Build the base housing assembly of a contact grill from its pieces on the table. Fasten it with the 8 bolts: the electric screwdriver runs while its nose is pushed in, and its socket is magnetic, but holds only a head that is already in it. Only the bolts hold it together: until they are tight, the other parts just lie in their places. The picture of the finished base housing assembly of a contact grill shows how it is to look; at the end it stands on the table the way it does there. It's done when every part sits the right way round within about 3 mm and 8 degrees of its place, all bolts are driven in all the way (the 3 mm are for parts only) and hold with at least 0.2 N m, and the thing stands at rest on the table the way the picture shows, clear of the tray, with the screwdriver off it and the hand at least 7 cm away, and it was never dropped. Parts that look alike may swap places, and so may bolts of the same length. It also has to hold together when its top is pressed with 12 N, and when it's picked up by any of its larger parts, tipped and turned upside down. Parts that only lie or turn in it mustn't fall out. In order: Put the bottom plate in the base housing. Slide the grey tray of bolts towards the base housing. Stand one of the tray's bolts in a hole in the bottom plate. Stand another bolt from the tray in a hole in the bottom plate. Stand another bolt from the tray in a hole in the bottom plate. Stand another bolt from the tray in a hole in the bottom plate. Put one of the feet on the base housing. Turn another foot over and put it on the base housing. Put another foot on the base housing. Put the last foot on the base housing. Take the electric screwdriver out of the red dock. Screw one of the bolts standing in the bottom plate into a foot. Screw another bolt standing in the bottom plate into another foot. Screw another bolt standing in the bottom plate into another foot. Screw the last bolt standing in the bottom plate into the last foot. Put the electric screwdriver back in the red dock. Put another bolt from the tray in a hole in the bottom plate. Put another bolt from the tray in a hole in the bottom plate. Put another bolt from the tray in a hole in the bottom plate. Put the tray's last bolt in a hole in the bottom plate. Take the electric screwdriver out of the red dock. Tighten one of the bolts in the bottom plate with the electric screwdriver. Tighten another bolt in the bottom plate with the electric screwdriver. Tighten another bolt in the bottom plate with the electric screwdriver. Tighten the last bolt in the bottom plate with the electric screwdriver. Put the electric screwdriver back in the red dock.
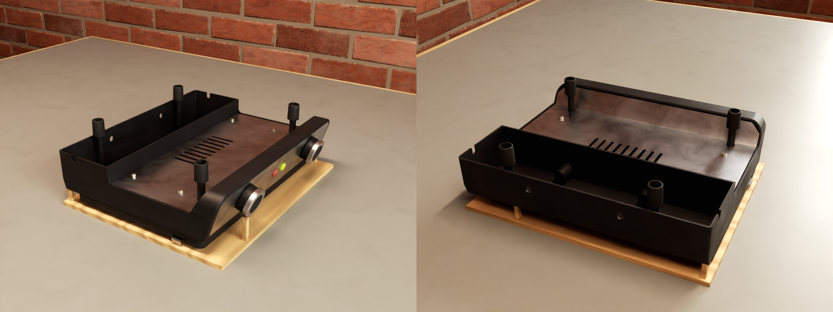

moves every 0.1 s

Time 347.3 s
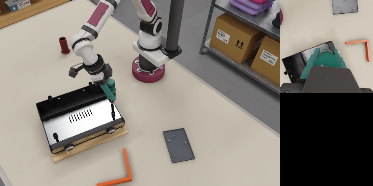C549 R473691410532595499504498400035

R500508500
R499506500
R499505501
R499504500
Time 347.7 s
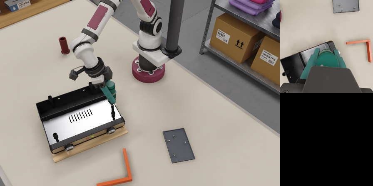C549 R473694410532595499504498400035

hold
hold
hold
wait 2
R500501500
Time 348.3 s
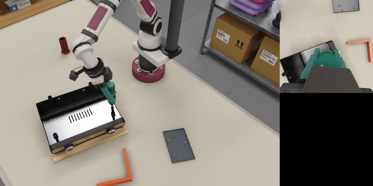C549 R473694410532595500504498400035

R500503500
R500506500
R500508500
R500507500
